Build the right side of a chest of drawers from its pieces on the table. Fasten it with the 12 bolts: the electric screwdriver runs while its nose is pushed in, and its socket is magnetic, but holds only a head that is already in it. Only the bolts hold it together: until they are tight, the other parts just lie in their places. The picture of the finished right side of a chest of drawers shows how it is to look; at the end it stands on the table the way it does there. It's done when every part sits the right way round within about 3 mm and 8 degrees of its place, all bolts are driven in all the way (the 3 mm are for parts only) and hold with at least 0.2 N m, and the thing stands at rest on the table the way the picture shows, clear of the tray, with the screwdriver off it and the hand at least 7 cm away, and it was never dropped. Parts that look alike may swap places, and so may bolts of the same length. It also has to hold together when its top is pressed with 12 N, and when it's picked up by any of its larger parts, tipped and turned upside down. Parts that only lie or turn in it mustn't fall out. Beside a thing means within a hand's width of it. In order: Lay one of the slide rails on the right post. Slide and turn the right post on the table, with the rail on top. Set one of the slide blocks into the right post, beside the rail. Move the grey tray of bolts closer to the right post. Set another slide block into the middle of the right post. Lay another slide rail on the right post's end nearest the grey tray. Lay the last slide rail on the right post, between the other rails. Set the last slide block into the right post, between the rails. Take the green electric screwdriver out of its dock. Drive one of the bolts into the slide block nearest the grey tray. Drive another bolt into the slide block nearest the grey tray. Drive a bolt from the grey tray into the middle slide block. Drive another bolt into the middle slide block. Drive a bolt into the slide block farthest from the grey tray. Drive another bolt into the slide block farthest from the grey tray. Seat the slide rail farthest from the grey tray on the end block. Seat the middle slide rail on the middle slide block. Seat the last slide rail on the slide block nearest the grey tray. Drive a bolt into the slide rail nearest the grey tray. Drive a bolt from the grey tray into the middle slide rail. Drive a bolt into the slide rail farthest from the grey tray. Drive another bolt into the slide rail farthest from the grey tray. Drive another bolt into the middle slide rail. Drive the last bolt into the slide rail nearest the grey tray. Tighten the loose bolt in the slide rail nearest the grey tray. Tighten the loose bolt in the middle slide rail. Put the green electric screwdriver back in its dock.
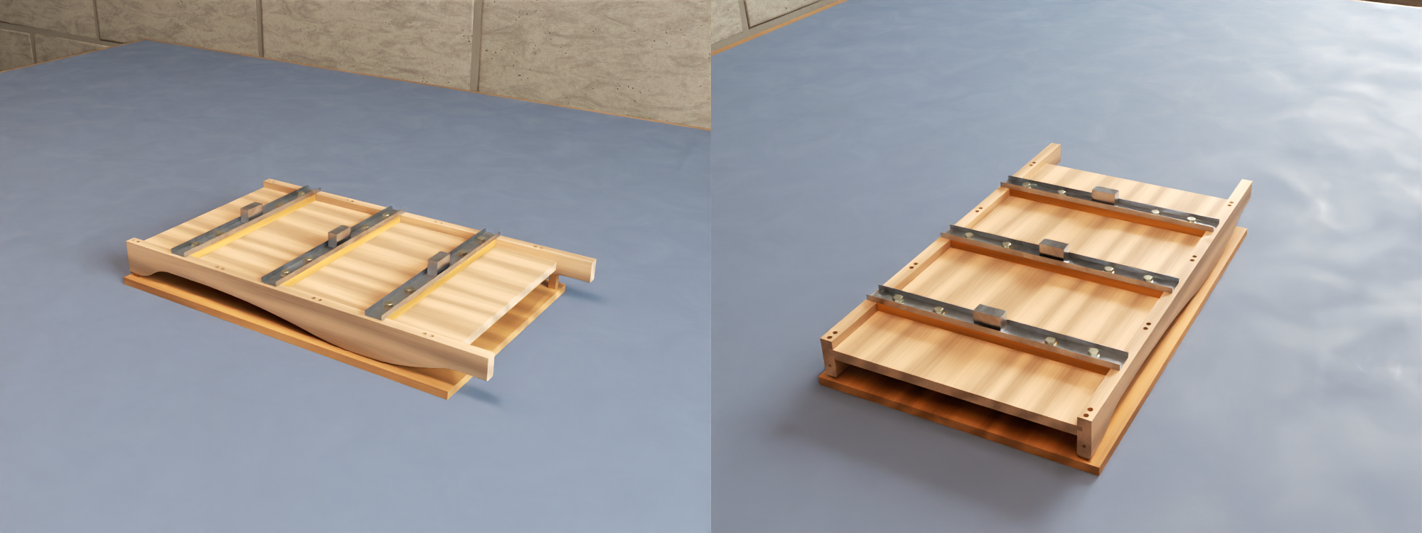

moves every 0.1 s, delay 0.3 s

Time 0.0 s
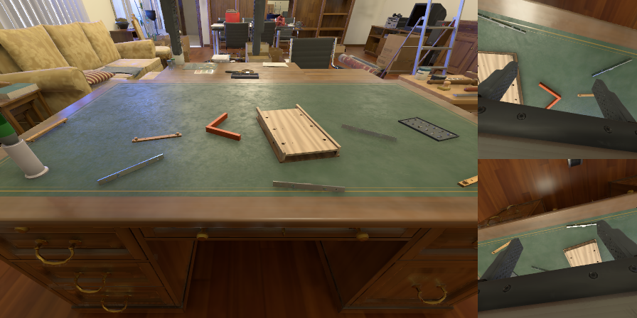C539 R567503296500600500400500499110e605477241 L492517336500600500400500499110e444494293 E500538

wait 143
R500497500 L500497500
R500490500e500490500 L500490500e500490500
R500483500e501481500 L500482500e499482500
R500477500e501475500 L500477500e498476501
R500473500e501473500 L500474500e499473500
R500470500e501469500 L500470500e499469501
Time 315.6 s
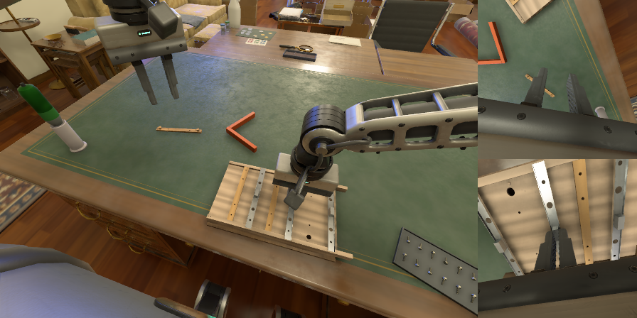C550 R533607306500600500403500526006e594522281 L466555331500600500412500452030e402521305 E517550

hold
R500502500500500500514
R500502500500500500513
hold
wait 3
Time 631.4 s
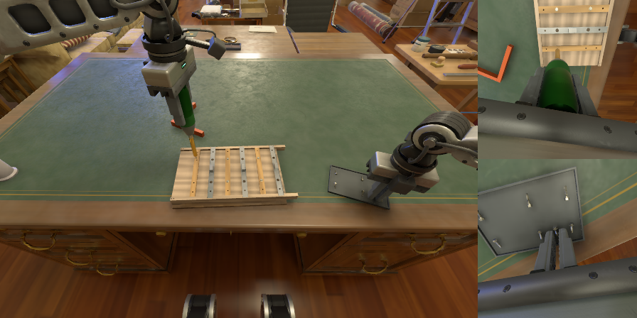C551 R588615314500600499594500467007e628543256 L471571338500600500480500402037e412522297 E500550

R500500500501500500493 L501499501
L500500500
R500500500500500500500 L499500499
L499499498
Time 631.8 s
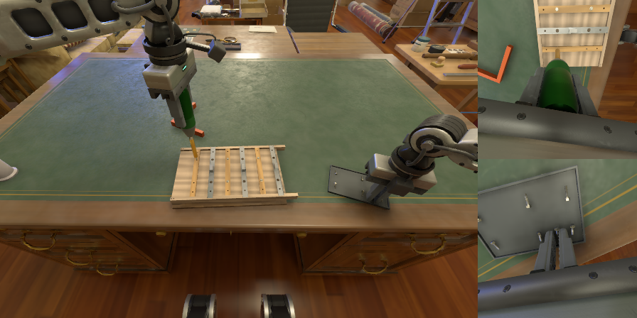C551 R588616314500600499594500467007e628544256 L471572338500600500480500402037e412523297 E500550

L501499498
L502499500
L501499502
L499499501
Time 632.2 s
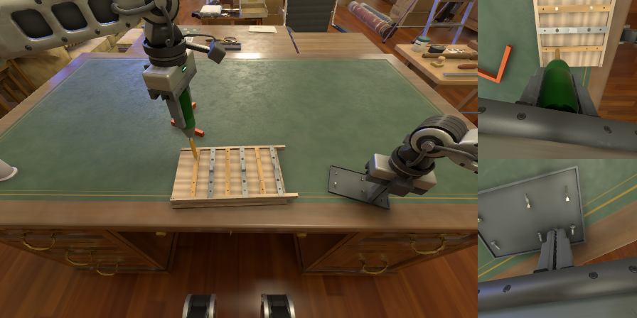C551 R588616314500600500594500467001e628543256 L471573338500600500480500402037e411523297 E500550

L498499500
R500497499 L499499498
R500493499
R500489500 L502499500
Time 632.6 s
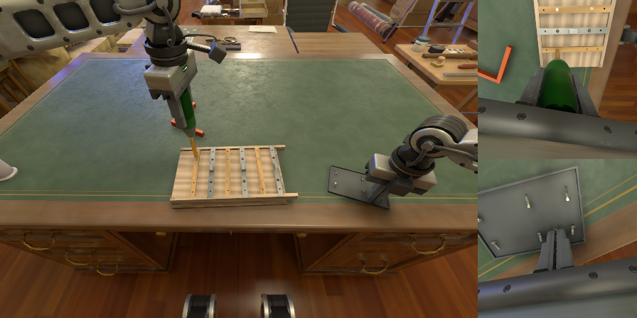C551 R588616314500600500594500467001e628543256 L471573338500600500480500402037e412523297 E500550

R500487500 L502499501
R501488500 L500499501
R502491500 L498499500
R501495500 L498499498
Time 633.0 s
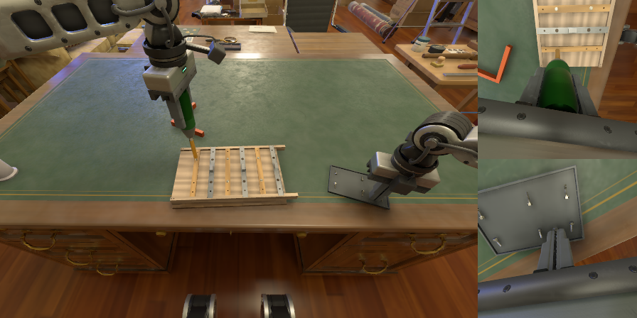C551 R588614314500600500594500467001e628543256 L471573338500600500480500402037e412523297 E500550

L500499497
L502499498
L502500500
L501500501
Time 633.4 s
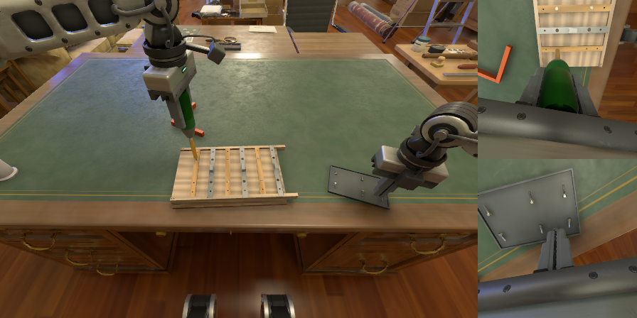C551 R588610314500600500594500467001e628541255 L471573338500600500480500402037e411523297 E500550

L499501501
hold
L499499500
hold
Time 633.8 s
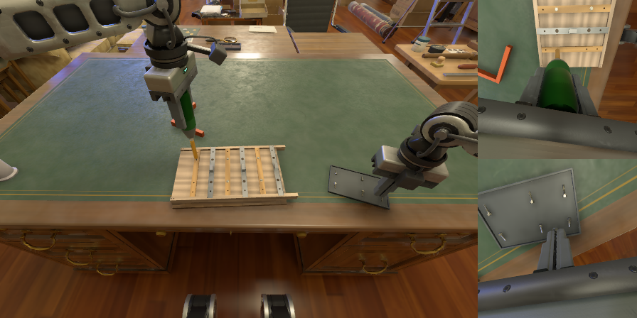C551 R588610314500600500594500467001e628541255 L471573338500600500480500402037e412523297 E500550

hold
hold
hold
hold
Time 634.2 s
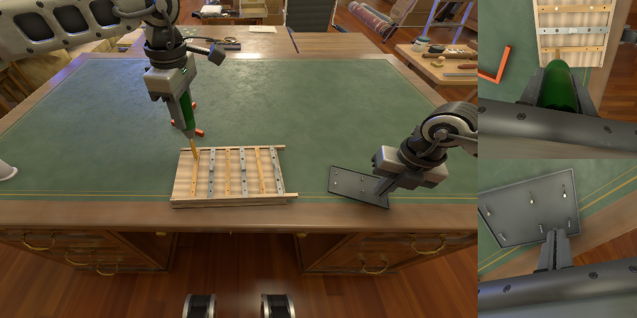C551 R588610314500600500594500467001e628541255 L471574338500600500480500402037e411523297 E500550

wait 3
R500498500 L500499500
R499493500 L500501500
R497488500500499500500 L500503500
R493485500501497501500 L500503500
R488484501503494502500 L500502500
R481486504504491503500 L500502499
R475490506505488504500 L500504499
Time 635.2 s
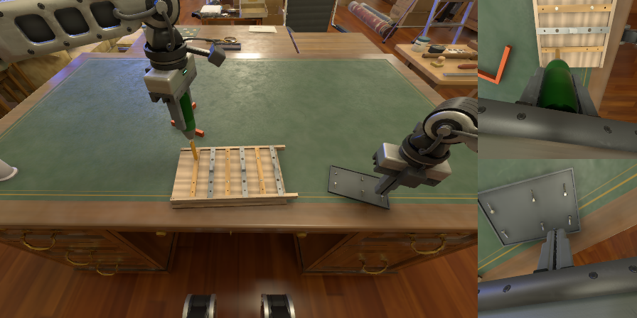C551 R587607314500600500595500467001e628541255 L471575338500600500480500402037e411524297 E500550

R470495508507485505500e497500509 L500505500
R468498508508484506500 L500505500
R468499508507484506500
R469499507507484506500
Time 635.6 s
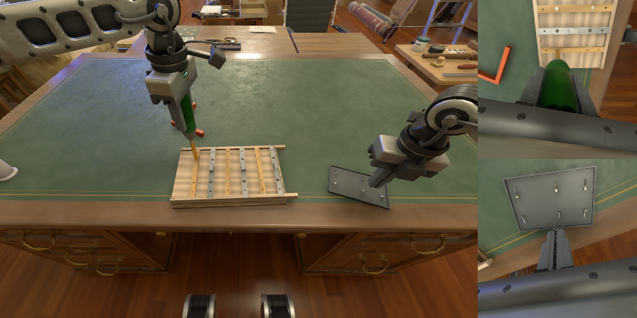C550 R579601315495600505598506480001e628541257 L471575338500600500480500402037e411524297 E500550

R469498506507484506500 L500504500
R469498506508484505500
R469499507508484505500 L500505500
R469499507507484506500 L500505501
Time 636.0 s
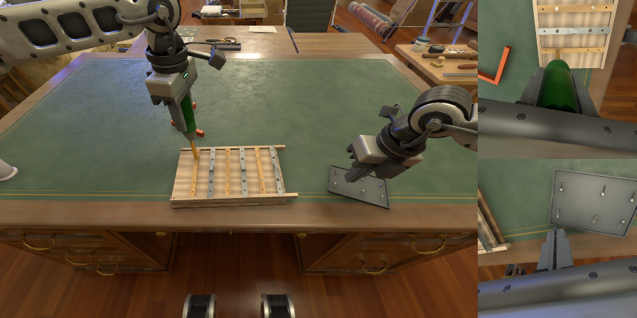C550 R566600318484598514599515506001e626542261 L471576338500600500481500402037e411524297 E500550

R469498507507484506500
R469497507507484506500 L499504500
R469496506507484505500 L500504500
R468496506507484505500e492504514
